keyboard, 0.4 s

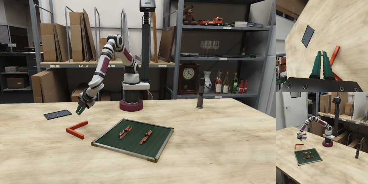R -320 371 959, -52 73 44, 72 65 -23, 6. Camera 1212, 0 25 97, 100 -2 0

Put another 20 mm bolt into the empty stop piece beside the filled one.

> d85 r3 s31 k15 e15 j10 x6
